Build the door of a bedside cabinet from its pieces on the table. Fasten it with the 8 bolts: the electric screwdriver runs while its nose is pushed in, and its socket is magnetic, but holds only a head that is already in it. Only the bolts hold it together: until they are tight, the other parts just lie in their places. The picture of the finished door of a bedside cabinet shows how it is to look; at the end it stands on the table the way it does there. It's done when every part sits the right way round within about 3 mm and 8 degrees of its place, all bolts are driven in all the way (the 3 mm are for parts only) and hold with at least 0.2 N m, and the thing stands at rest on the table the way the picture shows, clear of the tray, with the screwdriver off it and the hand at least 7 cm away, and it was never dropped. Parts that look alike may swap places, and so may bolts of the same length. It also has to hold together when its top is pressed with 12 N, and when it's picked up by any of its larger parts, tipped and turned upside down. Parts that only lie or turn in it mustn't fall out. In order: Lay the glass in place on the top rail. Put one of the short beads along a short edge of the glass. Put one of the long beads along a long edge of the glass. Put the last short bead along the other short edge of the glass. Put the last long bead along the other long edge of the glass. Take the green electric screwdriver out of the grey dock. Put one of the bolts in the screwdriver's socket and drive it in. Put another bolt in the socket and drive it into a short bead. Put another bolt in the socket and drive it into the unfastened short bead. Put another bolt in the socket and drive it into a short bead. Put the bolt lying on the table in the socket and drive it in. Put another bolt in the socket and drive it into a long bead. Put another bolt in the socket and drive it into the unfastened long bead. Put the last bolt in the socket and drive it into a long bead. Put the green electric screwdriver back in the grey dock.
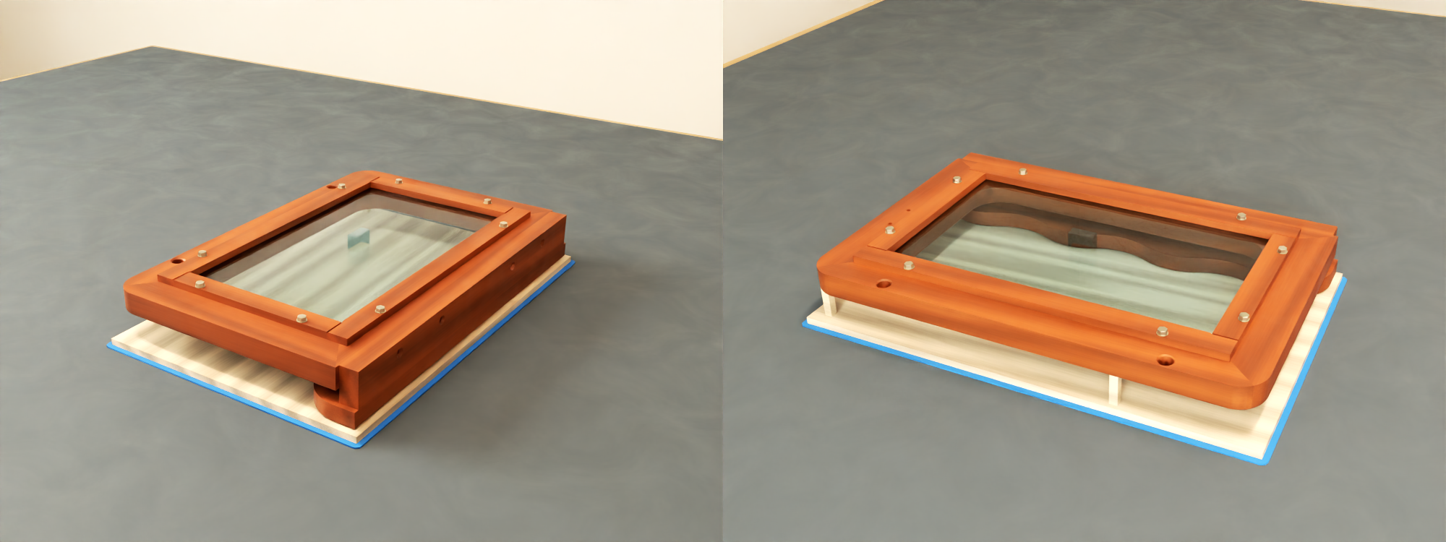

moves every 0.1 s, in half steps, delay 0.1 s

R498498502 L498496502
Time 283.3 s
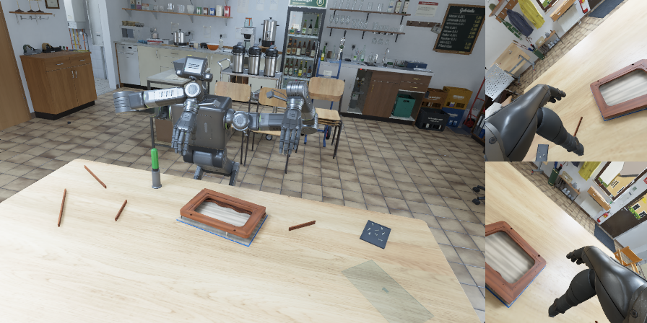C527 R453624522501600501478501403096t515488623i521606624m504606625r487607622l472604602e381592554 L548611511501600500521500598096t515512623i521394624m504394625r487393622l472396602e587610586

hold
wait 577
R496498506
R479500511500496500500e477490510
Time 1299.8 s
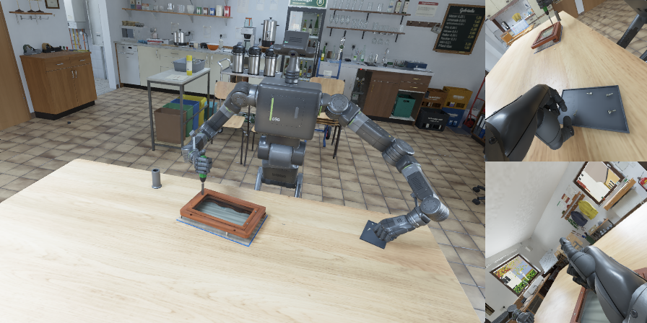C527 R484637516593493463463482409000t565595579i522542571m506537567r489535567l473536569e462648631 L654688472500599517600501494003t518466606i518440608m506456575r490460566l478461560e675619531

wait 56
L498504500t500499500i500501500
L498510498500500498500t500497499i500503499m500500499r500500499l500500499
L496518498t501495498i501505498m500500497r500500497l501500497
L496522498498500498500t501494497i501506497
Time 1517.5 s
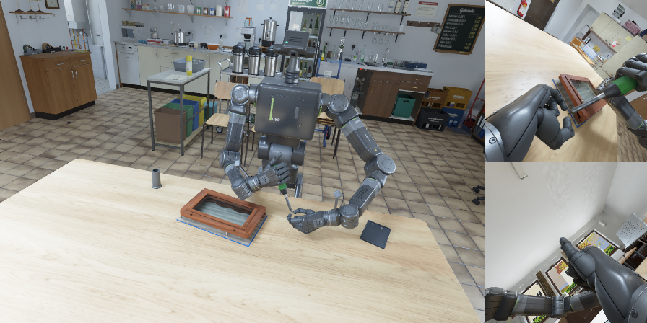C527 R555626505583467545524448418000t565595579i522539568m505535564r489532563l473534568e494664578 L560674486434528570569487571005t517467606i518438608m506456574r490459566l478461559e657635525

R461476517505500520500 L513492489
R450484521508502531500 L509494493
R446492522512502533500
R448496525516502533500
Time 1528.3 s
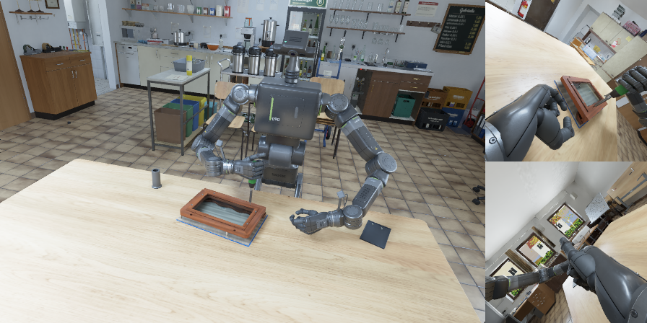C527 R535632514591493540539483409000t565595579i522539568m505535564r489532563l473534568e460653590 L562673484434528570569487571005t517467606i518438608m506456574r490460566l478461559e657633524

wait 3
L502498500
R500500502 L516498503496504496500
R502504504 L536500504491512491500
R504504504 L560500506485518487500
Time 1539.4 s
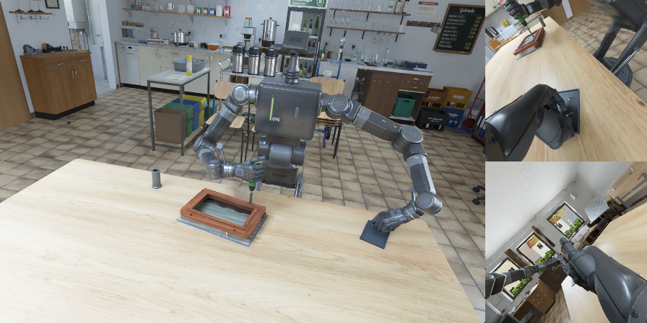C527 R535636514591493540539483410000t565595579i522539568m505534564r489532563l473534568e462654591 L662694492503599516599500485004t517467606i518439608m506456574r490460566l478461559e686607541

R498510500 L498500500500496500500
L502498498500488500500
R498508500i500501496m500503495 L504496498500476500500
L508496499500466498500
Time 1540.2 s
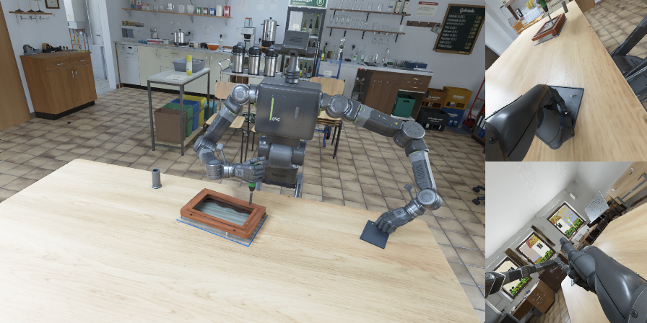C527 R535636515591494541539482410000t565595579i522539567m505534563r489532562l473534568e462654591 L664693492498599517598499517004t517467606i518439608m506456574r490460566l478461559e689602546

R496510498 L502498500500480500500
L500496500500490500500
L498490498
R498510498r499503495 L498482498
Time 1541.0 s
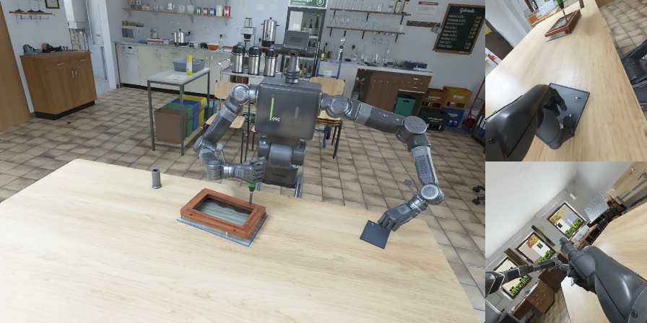C527 R535637515591494541539482410000t565595579i522538567m506534563r489532562l473534568e462654591 L665688491494598518596501527004t517467606i518439608m506456574r490460566l478461559e690599547

hold
R498510498
Rr500503495
hold
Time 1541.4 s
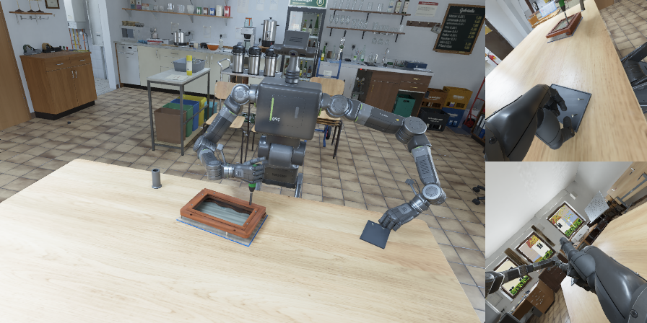C527 R535637515591494541539482410000t565595579i522538567m506534563r489532562l473534568e462654591 L665687490494598519596501527004t517467606i518439608m506456574r490460566l478461559e690599547

R496510500
hold
hold
R498510498
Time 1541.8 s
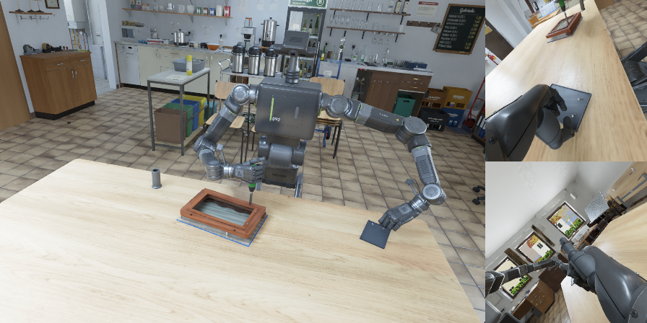C527 R535637515591494541539482410000t565595579i522538567m506534562r489531562l473534568e462654591 L665687490494598519596501527004t517467606i518439608m506456574r490460566l478461559e690599547

hold
hold
hold
hold
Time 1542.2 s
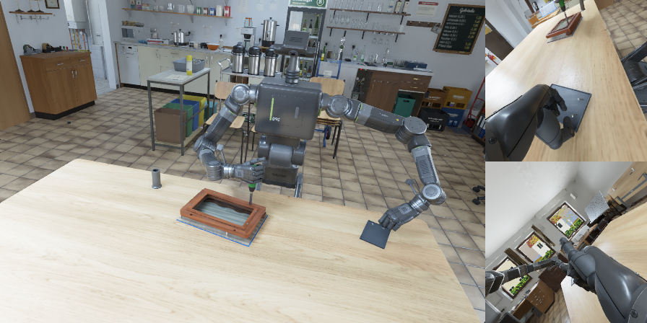C527 R535637515591494541539482410000t565595579i522538567m506534562r489531562l473534568e462654591 L665687490494598519596501527004t517467606i518439608m506456574r490460566l478461559e690599547

hold
hold
hold
Ri500501496m499504495r499503495
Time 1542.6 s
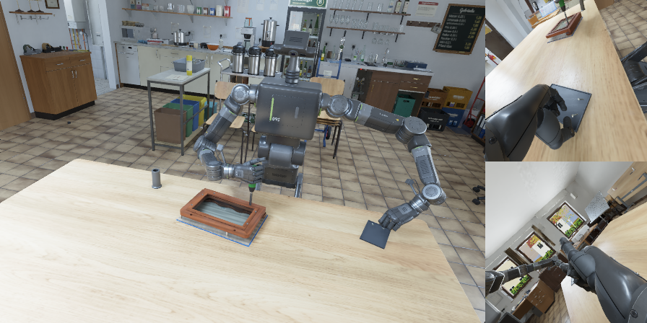C527 R535637515591494541539482410000t565595579i522538567m506533562r489531561l473535568e462654591 L665688490494598519596501527004t517467606i518439608m506456574r490460566l478461559e690599547

hold
R498508500504502496500
hold
hold
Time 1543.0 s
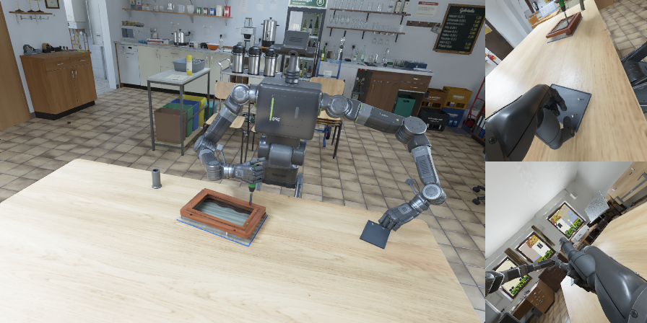C527 R535637515591494540539482410000t565595579i522538566m505533562r489531561l473535568e462654591 L665687490494598519596501527004t517467606i518439608m506456574r490460566l478461559e690599547

hold
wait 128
Lt500499500i500501500
L496500500498504498500t500499499i500502499
L494500500498508498500t500496498i500504498m500500498r500500498l501500498
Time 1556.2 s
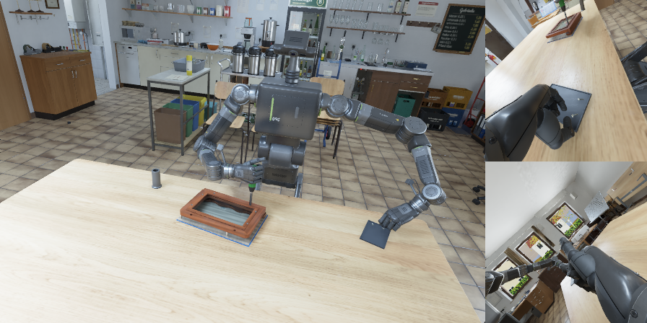C527 R535637515591494540539482410000t565595579i522538566m505533562r489531561l473535568e462654591 L665688490495598518597501525003t518466606i518440607m506456574r490460566l478461559e690599547

L494502500496510498500t501495498i501505498m501500497r500500497
L494502502496510498500t501495498i501505498m501500497r500500497l501500497
Lm500500497r500500497l501500497
Lt499504502i499497502m500500502r500500502l500500502
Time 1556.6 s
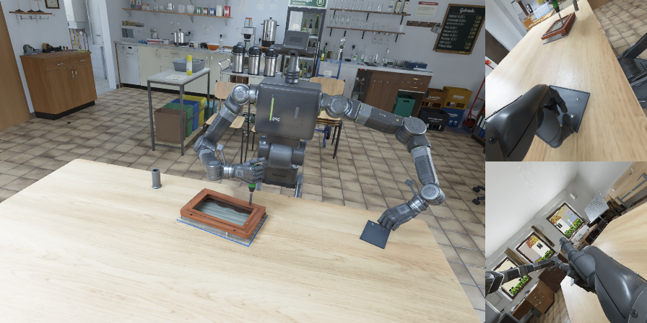C527 R535637515591494540539482410000t565595579i522538566m505533562r489531561l473535568e462654591 L664688491496599517598500520000t518461604i519445605m507456570r490460562l479461556e690599547

Lm500501503r500500502
Lr500499503
Lm500500502r500500502
Ll500500501
hold
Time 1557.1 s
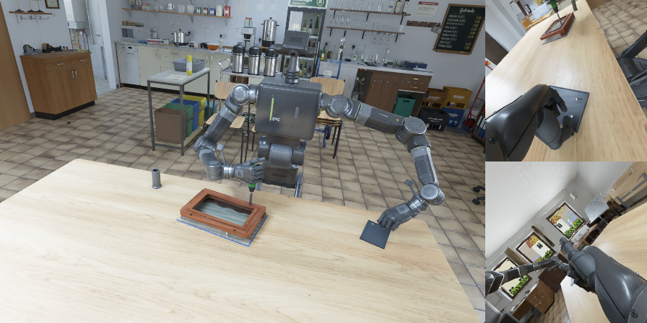C527 R535637515591494540539482410000t565595579i522538566m505533562r489531561l473535568e462654591 L664688491497599517598500520002t517466606i518441608m507457574r490460566l479461560e690599547

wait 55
Lt500499500i500501500
L496502506t500495500i500505500
L495510514500502498500
L495516518i500505500
L495520514i500505500
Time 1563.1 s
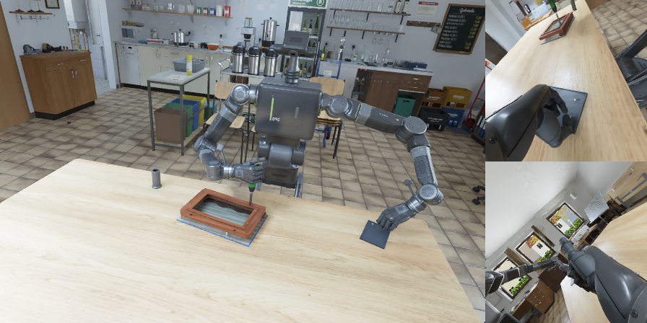C527 R535637515591494540539482410000t565595579i522538566m505533562r489531561l473535568e462654591 L664690493497599517598499519000t517461606i519445608m507457574r490460566l479461560e690599548

L495518508t500499500
L496514502t500497500i500503500
L498508500t500496500
Lt500500499
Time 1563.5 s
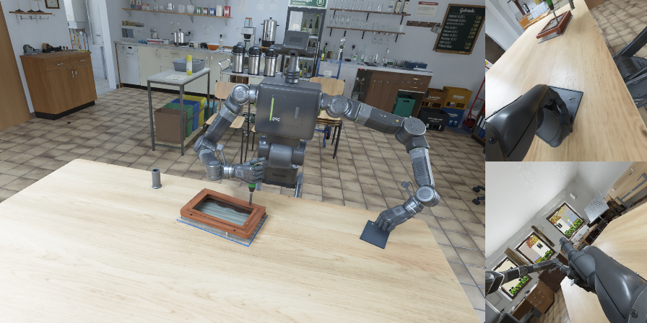C527 R535637515591494540539482410000t565595579i522538566m505533562r489531561l473535568e462654591 L663693494497599517598499519000t517460607i519448609m507457574r490460566l479461560e690600548

L498500496t501498498i501504497m500500499r500500499l500500499
L501500490t501496497i501505496m500500497r500500497l500500497
L501500482i501505497
L501500480t501495498i501505497m500500497r500500497l501500497
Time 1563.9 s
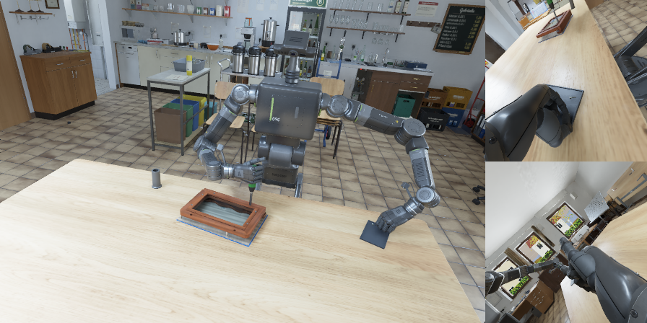C527 R535637515591494540539482410000t565595579i522538566m505533562r489531561l473535568e462654591 L664693492497599517598499519000t517460606i519449607m507457571r490460564l479461557e690602547

L501498480t501494497i501506497m500500497r500500497l501499498
L501498484m500500497l501499498
L501496490m500500497r500500497l500500498
L500494496l500500498
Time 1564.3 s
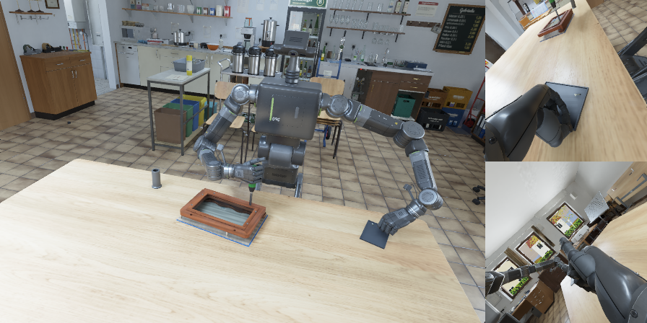C527 R535637515591494540539482410000t565595579i522538566m505533562r489531561l473535568e462654591 L664693489497599517598499519000t517460606i519450607m507457568r490460561l479460555e688604545

L498484496t501496498i501503498l500500499
L496472494502500500500t500497499i500501499m500500502r500500502l500500502
L497468486504500502500t500504500i499492500r500500504l500501504e499490492
L497472480506500504500t500507501i498490500m499500506r500501504l500501503
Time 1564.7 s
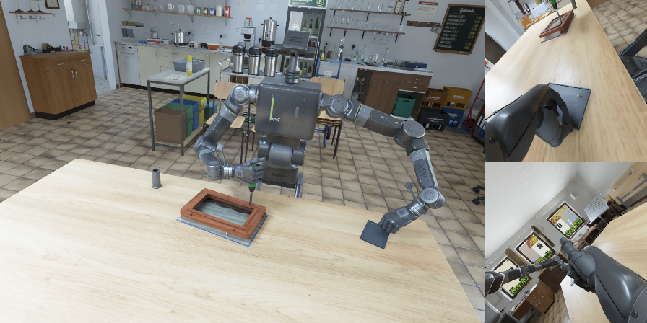C527 R535637515591494540539482410000t565595579i522538566m505533562r489531561l473535568e462654591 L664689488497598518598500519000t517460606i519448607m507457569r491460562l479461556e689602545

L497482482m499500505r500500502
L497492490504500502500m500500504r500500502l500500502
Lt500501500
Lr500500502
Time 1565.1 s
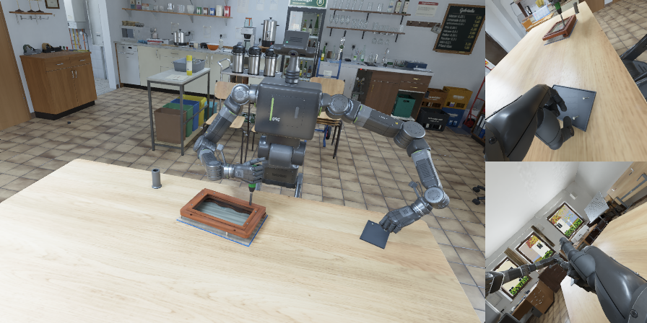C527 R535637515591494540539482410000t565595579i522538566m505533562r489531561l473535568e462654591 L664687486495598520598501519004t517467607i518439608m507457574r491460565l479461558e688603543

L498498500l500500501
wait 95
L500500502496496498500
L504502506494492496500
L504502506494492496500
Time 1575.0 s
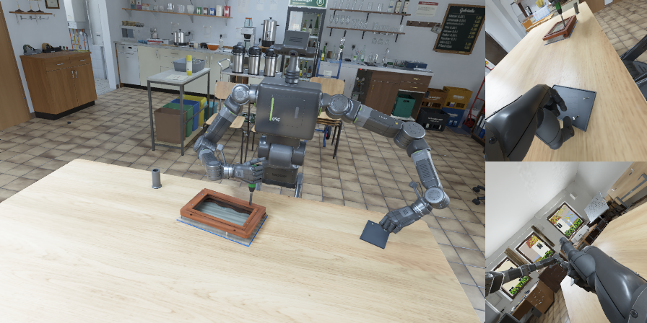C527 R535637515591494540539482410000t565595579i522538566m505533562r489531561l473535568e462654591 L664688487496598518598500521004t517467607i518439608m507457574r491460566l479461559e689602544

hold
hold
hold
hold
hold
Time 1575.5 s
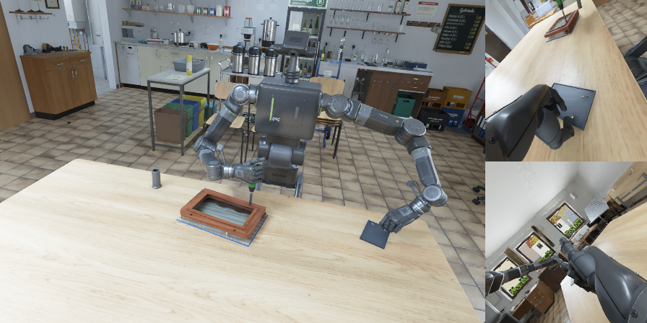C527 R535637515591494540539482410000t565595579i522538566m505533562r489531561l473535568e462654591 L665688487496599517597500523004t517467607i518439608m507457574r491460566l479461559e689601545

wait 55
L498500500
L498506500
L498514502498500498500
L498518504
L498518504
L498514502
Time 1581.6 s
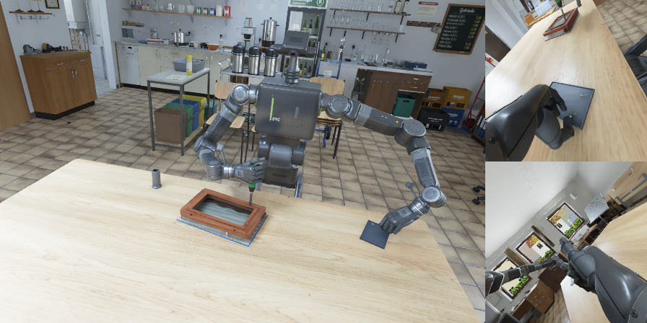C527 R535637515591494540539482410000t565595579i522538566m505533562r489531561l473535568e462654591 L665691488497599516597499523004t517467607i518439608m507457574r491460566l479461559e689602545

L498510500
L498506500
L498502500500498500500
L502500500500490500500
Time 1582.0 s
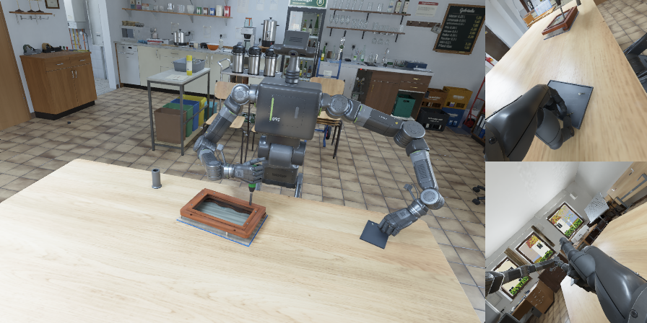C527 R535637515591494540539482410000t565595579i522538566m505533562r489531561l473535568e462654591 L665693488497599516597499523004t517467607i518439608m507457574r491460566l479461559e689603545

L504498500500480500500
L508498503500470500500
L508498503500462500500
L510498505500460500500
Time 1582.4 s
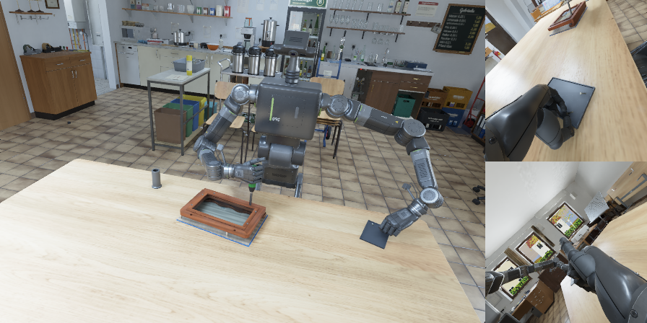C527 R535637515591494540539482410000t565595579i522538566m505533562r489531561l473535568e462654591 L666693488494599515593500537004t517467607i518439608m507457574r491460566l479461559e690599548

L508500505500462500500
L506500504500468500500
L504500504500476498500t500501500
L500498502
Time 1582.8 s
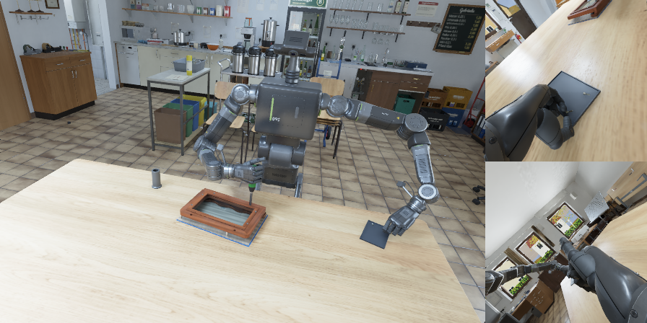C527 R535637515591494540539482410000t565595579i522538566m505533562r489531561l473535568e462654591 L667693489491599514582500558004t517467607i518439608m507457574r491460566l479461559e692594550

L498494500500496500500
L496484498
L498474496500500502500
L499470492502500504500
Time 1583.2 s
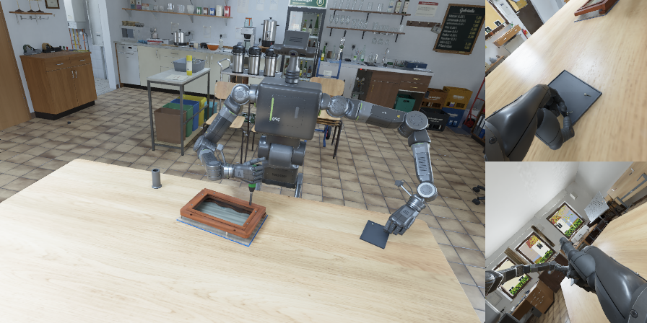C527 R535637515591494540539482410000t565595579i522538566m505533562r489531561l473535568e462654591 L668692489490599513579499561004t517467607i518439608m507457574r491460566l479461559e692592551

L501474488504500506500
L501484490
L498494496502500502500
L498498500
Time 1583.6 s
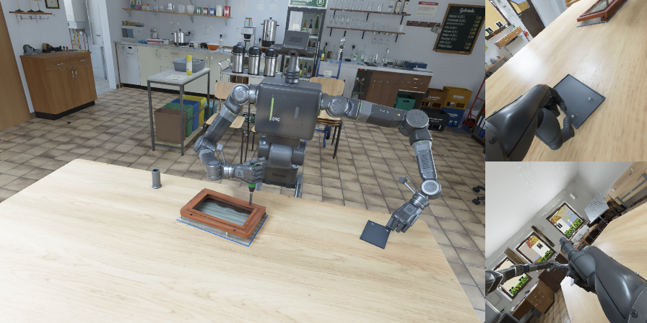C527 R535637515591494540539482410000t565595579i522538566m505533562r489531561l473535568e462654591 L668687488487598515579501561004t517467607i518439608m507457574r491460566l479461559e692592551

hold
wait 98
L496500500498506496500
L494500502496510494500
L494500502498510494500
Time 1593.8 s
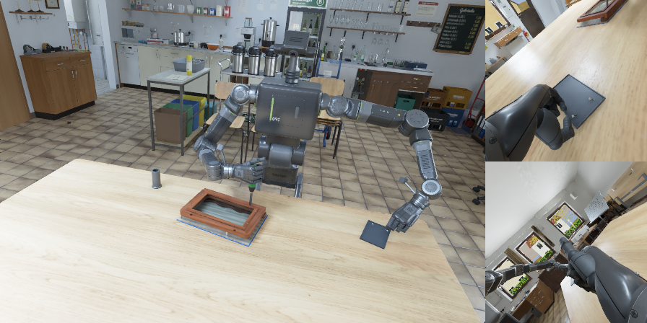C527 R535637515591494540539482410000t565595579i522538566m505533562r489531561l473535568e462654591 L668688488489598515581500559004t517467607i518439608m507457574r491460566l479461559e692592551

hold
hold
hold
hold
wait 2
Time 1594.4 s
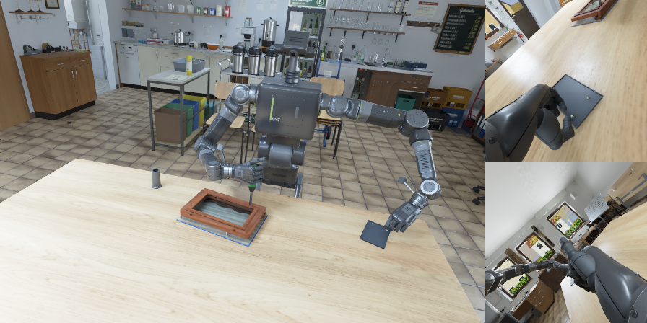C527 R535637515591494540539482410000t565595579i522538566m505533562r489531561l473535568e462654591 L668688488491599515583499556004t517467607i518439608m507457574r491460566l479461559e692592551

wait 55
L498502498
L496510500
L496516502498500500500
L496520504
L498518502
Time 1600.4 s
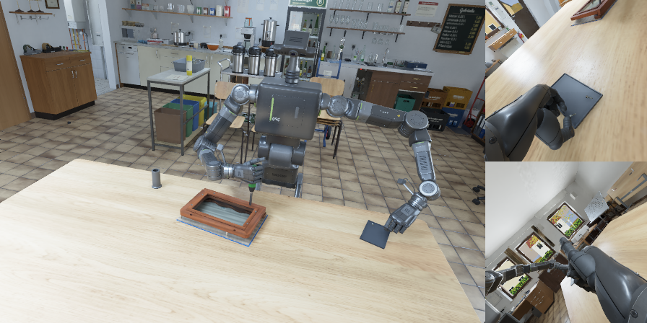C527 R535637515591494540539482410000t565595579i522538566m505533562r489531561l473535568e462654591 L667691489491599514583500556004t517467607i518439608m507457574r491460566l479461559e692593551

Rm500504494 L496514502
L498508500
L498504500
L498502498500504500500
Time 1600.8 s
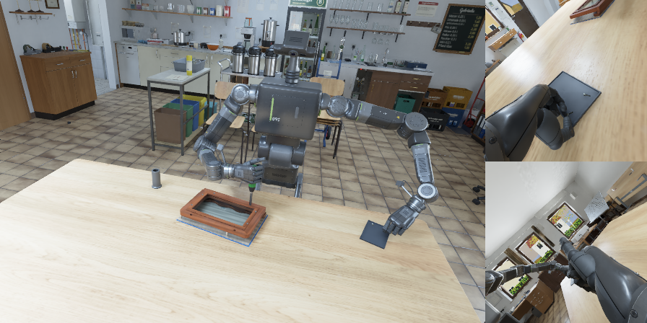C527 R535637515591494540539482410000t566595579i522538566m505533562r489531561l473535568e462654591 L667693489491599514583500556004t517467607i518439608m507457574r491460566l479461559e692595550

L494500498500512500500
L492498493500524500500
L490498493500534500500t500499500
L488498493500540500500
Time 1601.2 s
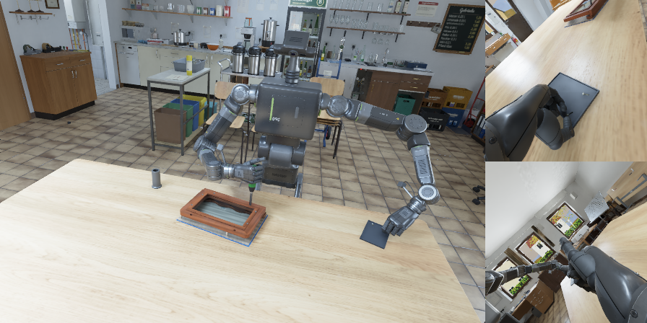C527 R535637515591494540539482410000t566595579i522538566m505533562r489531561l473535568e462654591 L666693488493599514589500545004t517467606i518439608m507457574r491460566l479461559e691598549

L486498495500540500500
L488498495502536500500
L490498497502528500500
L494498500500518500500t500501500
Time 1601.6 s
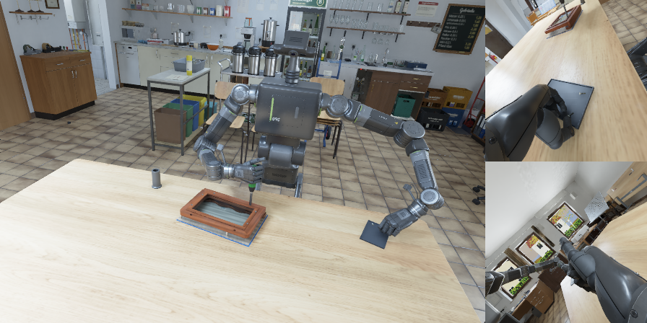C527 R535637515591494540539482410000t566595579i522538566m505533562r489531561l473535568e462654591 L665693488496599516597500522003t517466606i518439608m507457574r491460566l479461559e688604545

L496498500
L498492500500504498500
L498480500
L500472496502500500500
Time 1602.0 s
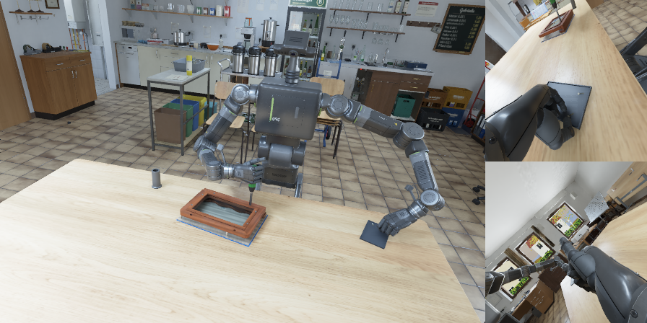C527 R535637515591494540539482410000t566595579i522538566m505533562r489531561l473535568e462654591 L665692488497599516598500518004t517467607i518439608m507457574r491460566l479461559e688604545

L503470490506498504500
L503478488506498504500
L501488492
L498496498502500500500
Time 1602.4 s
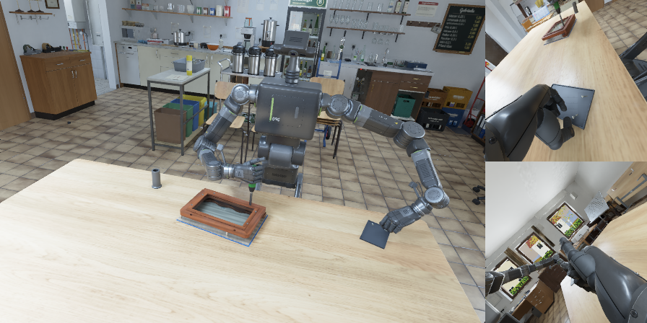C527 R535637515591494540539482410000t566595579i522538566m505533562r489531561l473535568e462654591 L665688486495598519598501519004t517467607i518439608m507457574r491460566l479461559e688603544

hold
hold
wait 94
L498498498500504500500t500499500
L498498498500514500500
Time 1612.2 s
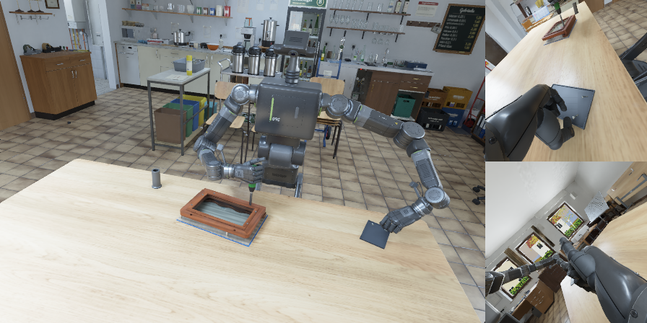C527 R535637515591494540539482410000t566595579i522537566m505533562r489531561l473535568e462654591 L665688487495598519598501518004t517467607i518439608m507457574r491460566l479461559e688604544

L496498498498524500500
L496498498498532498500e488512477
L494498496498536498500
L494498496498536498500
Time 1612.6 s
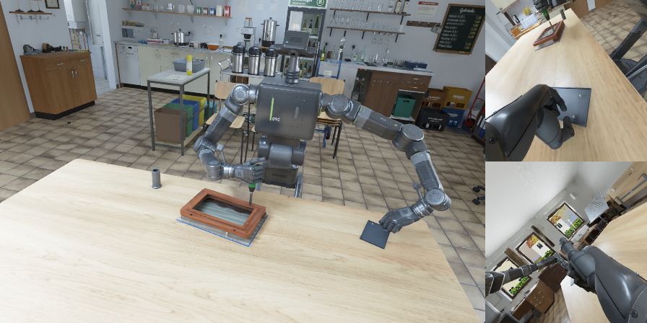C527 R535637515591494540539482410000t566595579i522537566m505533562r489531561l473535568e462654591 L665688486499598518600501499003t517466606i518439608m507457574r491460566l479461559e686606540

L496498498498536500500i500501500
L496500500498536500500t500497499i500503499m500500499r499499499l500500499
L496500498498534498500t501495498i501505498m500500497r500500497l501500497
L496500498498528498500t501495497i501505498r500500497
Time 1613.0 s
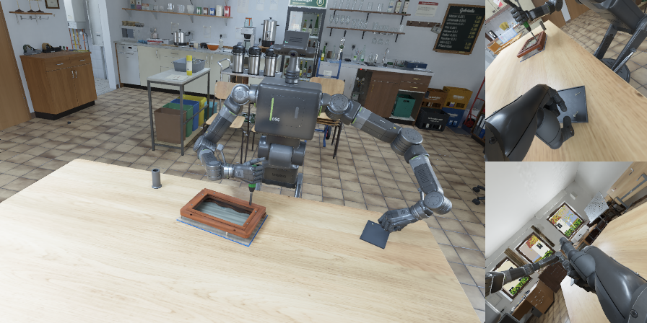C527 R535637515591494540539482410000t566595579i522537566m505533562r489531561l473535568e462654591 L665688486504599516597501476000t518464606i518442607m507457573r490460565l479461558e683609536

L496498498500518498500t500502501i500499501m499500502r500500502l500500501
L496498500500510500500i499497502m499500502r500500502l500500502
Lm500500502
L498498500500500500500m500499501r500500501l500500501
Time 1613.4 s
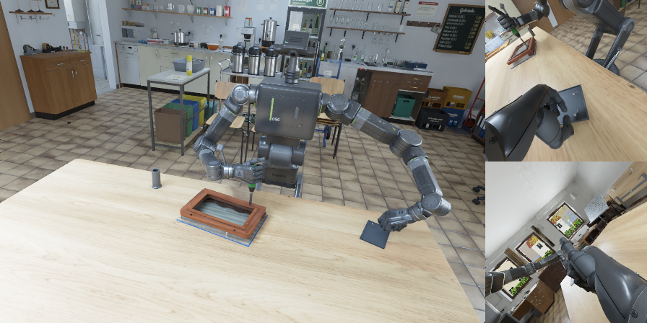C527 R535637515591494540539482410000t566595579i522537566m505533562r489531561l473535568e462654591 L665688486505599516595500467002t518465606i518441608m506457573r490460565l479461559e682610535

hold
hold
hold
hold
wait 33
